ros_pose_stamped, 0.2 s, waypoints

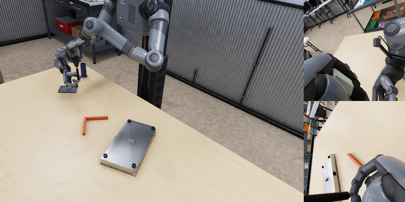R 495 62 155, -53 84 5, 64 45 -62, 0, tips 17 39 107, 24 51 109, 6 44 68, -13 41 60. L 500 62 300, -2 -1 -100, -86 50 1, 25, tips 17 -28 123, 26 -70 124, 6 -69 125, -14 -43 57. Base. Camera 923 1168 848, -55 -60 -57, -77 63 9
right_pose: {position: {x: 0.4952, y: 0.0622, z: 0.1553}, orientation: {x: -0.513, y: -0.459, z: -0.120, w: 0.716}}
right_gripper: {position: 0.0000}
right_thumb: {thumb_x: 0.0171, thumb_y: 0.0389, thumb_z: 0.1072}
right_index: {index_x: 0.0243, index_y: 0.0512, index_z: 0.1088}
right_middle: {middle_x: 0.0056, middle_y: 0.0435, middle_z: 0.0681}
right_ring: {ring_x: -0.0133, ring_y: 0.0412, ring_z: 0.0604}
left_pose: {position: {x: 0.5003, y: 0.0619, z: 0.3001}, orientation: {x: 0.498, y: -0.867, z: -0.002, w: 0.008}}
left_gripper: {position: 0.0249}
left_thumb: {thumb_x: 0.0170, thumb_y: -0.0279, thumb_z: 0.1233}
left_index: {index_x: 0.0256, index_y: -0.0699, index_z: 0.1244}
left_middle: {middle_x: 0.0056, middle_y: -0.0687, middle_z: 0.1246}
left_ring: {ring_x: -0.0135, ring_y: -0.0426, ring_z: 0.0566}
base: {forward: 0.0000, left: 0.0000, turn_left: 0.000}

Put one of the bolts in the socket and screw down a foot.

right_pose: {position: {x: 0.4948, y: 0.0628, z: 0.1556}, orientation: {x: -0.491, y: -0.479, z: -0.148, w: 0.713}}
right_thumb: {thumb_x: 0.0181, thumb_y: 0.0408, thumb_z: 0.1069}
right_index: {index_x: 0.0243, index_y: 0.0470, index_z: 0.1058}
right_middle: {middle_x: 0.0056, middle_y: 0.0435, middle_z: 0.0694}
right_ring: {ring_x: -0.0132, ring_y: 0.0413, ring_z: 0.0603}
left_pose: {position: {x: 0.4998, y: 0.0620, z: 0.3006}, orientation: {x: 0.500, y: -0.866, z: -0.001, w: 0.008}}
left_gripper: {position: 0.0099}
left_thumb: {thumb_x: 0.0213, thumb_y: -0.0620, thumb_z: 0.1093}
left_index: {index_x: 0.0236, index_y: -0.0492, index_z: 0.1175}
left_middle: {middle_x: 0.0056, middle_y: -0.0519, middle_z: 0.1174}
left_ring: {ring_x: -0.0133, ring_y: -0.0417, ring_z: 0.0575}
base: {forward: 0.0000, left: 0.0000, turn_left: 0.001}
